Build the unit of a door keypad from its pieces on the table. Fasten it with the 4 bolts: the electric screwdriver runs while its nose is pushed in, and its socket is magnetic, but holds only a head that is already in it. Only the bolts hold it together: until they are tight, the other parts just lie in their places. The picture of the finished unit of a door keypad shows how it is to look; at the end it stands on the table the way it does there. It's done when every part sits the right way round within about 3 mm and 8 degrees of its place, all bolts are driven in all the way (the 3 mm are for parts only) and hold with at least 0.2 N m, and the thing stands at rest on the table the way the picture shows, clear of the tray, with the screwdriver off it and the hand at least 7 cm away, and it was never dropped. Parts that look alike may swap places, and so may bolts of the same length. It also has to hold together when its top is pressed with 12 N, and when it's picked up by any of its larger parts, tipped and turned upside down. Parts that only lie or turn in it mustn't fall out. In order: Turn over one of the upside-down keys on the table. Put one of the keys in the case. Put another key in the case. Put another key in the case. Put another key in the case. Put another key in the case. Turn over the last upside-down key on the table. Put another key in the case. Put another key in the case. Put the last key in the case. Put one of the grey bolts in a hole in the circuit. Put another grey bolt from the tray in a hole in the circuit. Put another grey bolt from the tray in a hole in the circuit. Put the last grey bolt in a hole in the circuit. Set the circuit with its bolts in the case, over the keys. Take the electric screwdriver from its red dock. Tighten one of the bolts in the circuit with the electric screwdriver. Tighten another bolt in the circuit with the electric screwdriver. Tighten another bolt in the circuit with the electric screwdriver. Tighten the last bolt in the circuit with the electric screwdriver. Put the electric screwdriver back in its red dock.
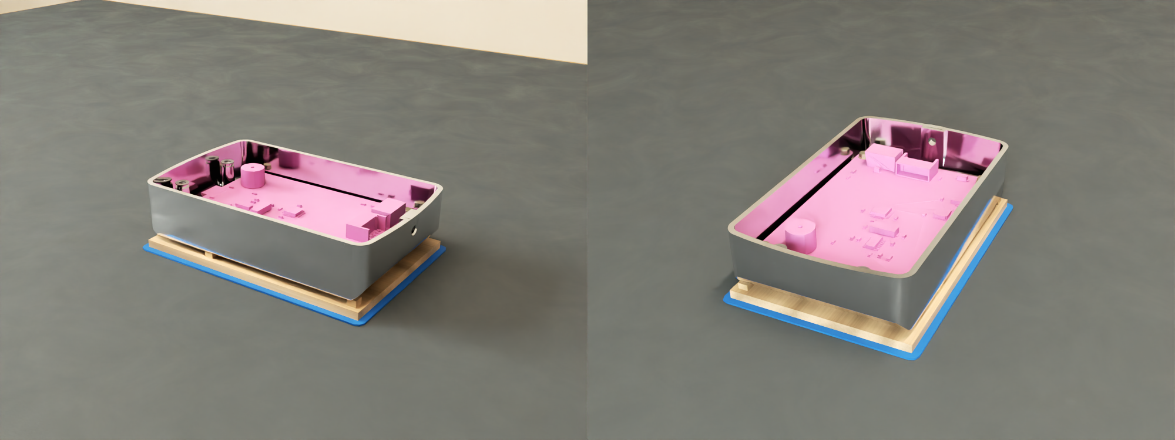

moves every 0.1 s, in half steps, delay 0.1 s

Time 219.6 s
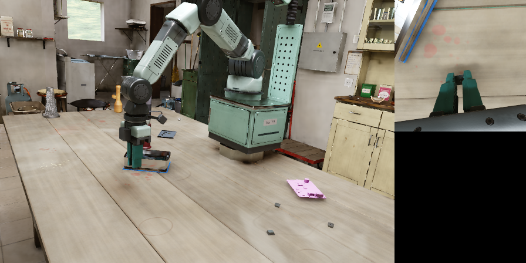C515 R459589471500600499578500438014e499466497

R516486597502452499500
R517486599500450500500
R519490595500450500500
R520494596502450499500
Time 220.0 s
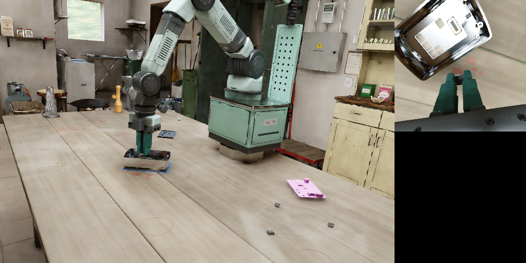C515 R462587489500600500594500466014e494456510

R518502598502450499500
R514520581500458500500
R509548550500474500500
R505560521502490499500
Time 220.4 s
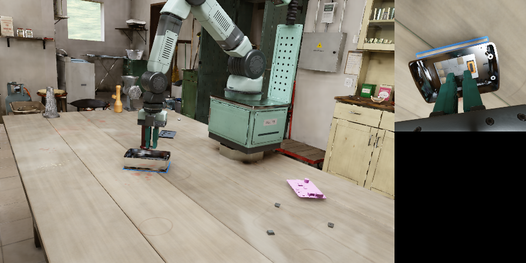C515 R466593506500600500600500496014e488456520

R502546506
R500528500
hold
R500502500
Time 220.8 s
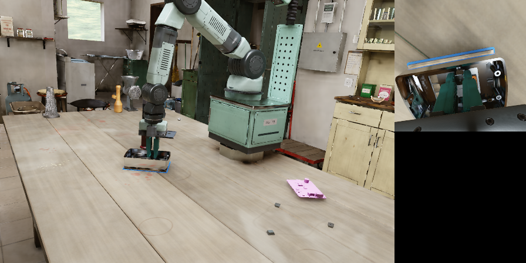C515 R466598506500600500600500496014e485461518

hold
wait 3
R500500500498498501500
hold
R500500500500500500500
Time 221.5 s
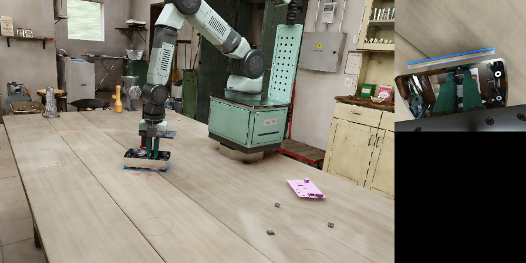C515 R466598506500600500600500497014e485461518

hold
hold
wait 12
R500504500
R502508499
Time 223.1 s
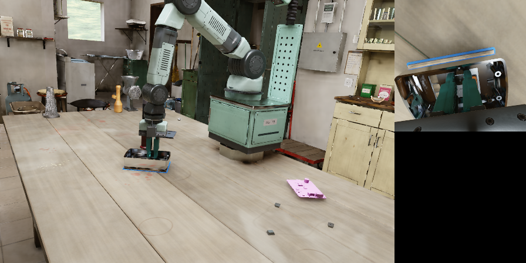C515 R466599506500600500600500496014e484461518

R502512499
R502512499
R500508500
hold
